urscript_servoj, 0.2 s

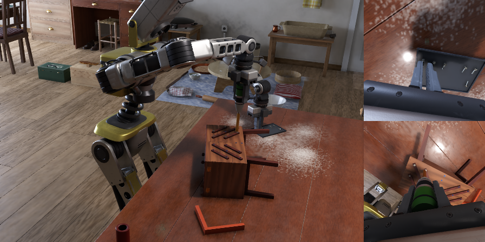R joints 116 -2 -102 73 -61 86 5, 428 74 299, -1 1 -100, 91 -41 -1, 37. L joints 66 74 -92 93 -98 66 168, 392 429 19, 0 0 -100, 53 85 0, 9. Torso joints 395. Base. Camera 987 -1352 885, -45 79 -41, 86 50 2
servoj([2.0221, -0.0280, -1.7794, 1.2659, -1.0582, 1.5072, 0.0789]) # right
rq_move(170) # right
servoj([1.1549, 1.2985, -1.5990, 1.6269, -1.7191, 1.1467, 2.9406]) # left
rq_move(235) # left
set_torso([0.395])
set_base([0.000, 0.000, 0.0000])

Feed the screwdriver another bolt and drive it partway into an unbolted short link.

servoj([2.0161, -0.0315, -1.7905, 1.2710, -1.0710, 1.5001, 0.0826]) # right
rq_move(255) # right
servoj([1.1502, 1.2956, -1.6023, 1.6211, -1.7181, 1.1411, 2.9368]) # left
rq_move(233) # left
